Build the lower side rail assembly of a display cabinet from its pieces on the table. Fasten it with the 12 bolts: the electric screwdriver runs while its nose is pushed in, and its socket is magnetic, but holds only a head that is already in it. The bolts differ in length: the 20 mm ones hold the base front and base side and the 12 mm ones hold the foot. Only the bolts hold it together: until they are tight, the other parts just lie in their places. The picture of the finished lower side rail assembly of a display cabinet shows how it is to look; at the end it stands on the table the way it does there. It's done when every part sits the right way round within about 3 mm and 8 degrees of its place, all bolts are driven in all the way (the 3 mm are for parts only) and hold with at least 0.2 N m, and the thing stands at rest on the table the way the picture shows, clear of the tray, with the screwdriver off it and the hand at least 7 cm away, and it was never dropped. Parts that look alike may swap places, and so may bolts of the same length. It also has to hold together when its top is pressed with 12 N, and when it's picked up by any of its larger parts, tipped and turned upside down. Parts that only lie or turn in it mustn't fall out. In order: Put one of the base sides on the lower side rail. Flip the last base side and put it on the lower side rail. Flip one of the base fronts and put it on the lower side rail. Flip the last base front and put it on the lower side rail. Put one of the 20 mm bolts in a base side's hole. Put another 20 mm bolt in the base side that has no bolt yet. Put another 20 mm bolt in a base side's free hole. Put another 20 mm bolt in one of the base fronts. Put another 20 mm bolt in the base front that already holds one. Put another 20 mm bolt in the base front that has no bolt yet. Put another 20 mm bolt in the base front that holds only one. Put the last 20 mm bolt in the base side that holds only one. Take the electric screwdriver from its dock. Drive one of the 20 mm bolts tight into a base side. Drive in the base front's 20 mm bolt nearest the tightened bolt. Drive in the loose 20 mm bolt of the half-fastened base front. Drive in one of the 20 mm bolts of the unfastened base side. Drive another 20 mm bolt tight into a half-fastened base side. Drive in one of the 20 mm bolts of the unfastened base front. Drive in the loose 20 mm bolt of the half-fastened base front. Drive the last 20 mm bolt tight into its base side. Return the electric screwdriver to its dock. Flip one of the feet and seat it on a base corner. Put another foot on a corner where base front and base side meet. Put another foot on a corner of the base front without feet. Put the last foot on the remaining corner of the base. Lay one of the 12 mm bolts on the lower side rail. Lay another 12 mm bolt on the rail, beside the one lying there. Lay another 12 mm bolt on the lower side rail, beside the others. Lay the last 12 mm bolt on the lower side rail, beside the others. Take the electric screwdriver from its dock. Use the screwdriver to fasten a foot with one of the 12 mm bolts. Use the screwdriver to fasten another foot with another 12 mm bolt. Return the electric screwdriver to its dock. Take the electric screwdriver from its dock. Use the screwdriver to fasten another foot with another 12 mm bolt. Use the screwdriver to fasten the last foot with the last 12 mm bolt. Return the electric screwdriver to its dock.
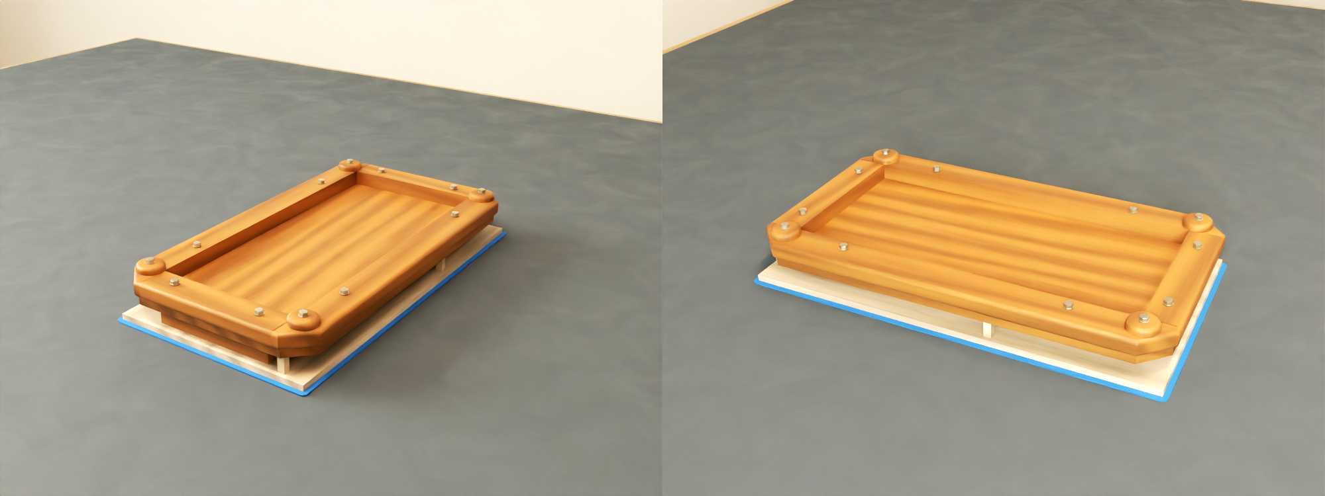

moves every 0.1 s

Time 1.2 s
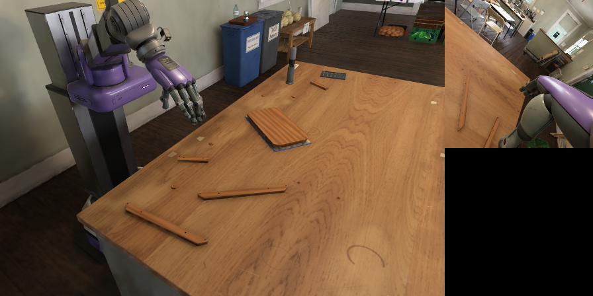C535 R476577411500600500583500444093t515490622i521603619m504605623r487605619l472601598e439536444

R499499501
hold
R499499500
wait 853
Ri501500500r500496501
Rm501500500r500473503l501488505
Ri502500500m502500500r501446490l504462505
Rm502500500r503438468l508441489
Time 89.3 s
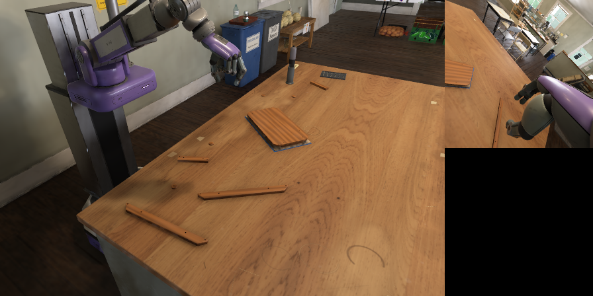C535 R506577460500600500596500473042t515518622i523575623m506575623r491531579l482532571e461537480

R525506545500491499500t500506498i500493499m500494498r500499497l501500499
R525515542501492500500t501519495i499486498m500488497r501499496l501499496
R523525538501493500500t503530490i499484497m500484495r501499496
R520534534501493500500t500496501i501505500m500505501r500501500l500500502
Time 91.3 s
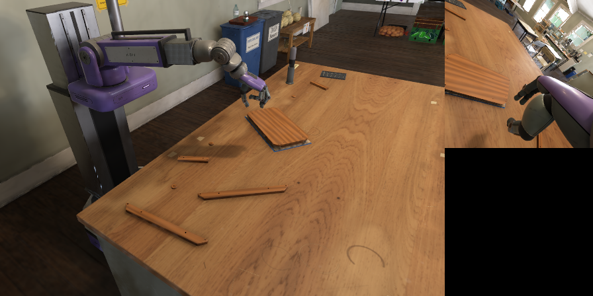C535 R530619500500600500600500498038t515521622i524574623m506574622r491531579l482532570e480572509

B504536500
B506546500
B507555500
B507562499
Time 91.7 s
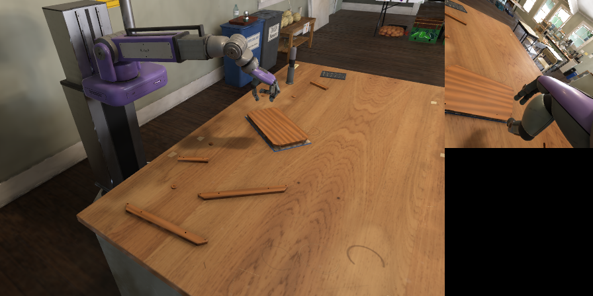C535 R542619514500600500600500498038t515521622i524574623m506574622r491531579l482532570e492572523

B508565499
B509569500
B509570500
B508568500
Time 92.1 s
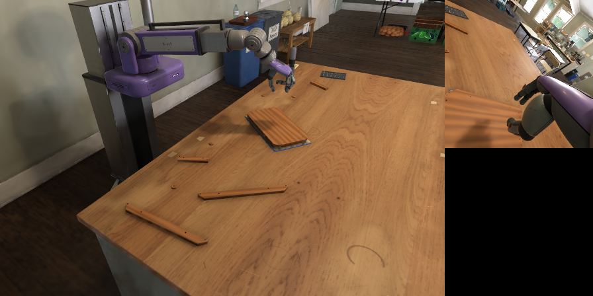C535 R561619535500600500600500498038t515521622i524574623m506574622r491531579l482532570e511572544

B507566500
B507561500
B507554499
B506545500
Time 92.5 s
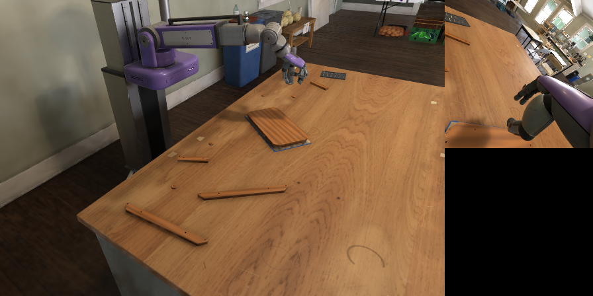C535 R576619553500600500600500498038t515521622i524574623m506574622r491531579l482532570e528572563

B504535500
B503524500
B501513500
hold
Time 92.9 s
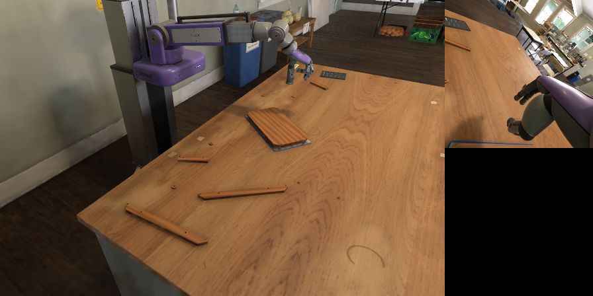C535 R585619563500600500600500498038t515521622i524574623m506574622r491531579l482532570e535572571

hold
hold
hold
hold
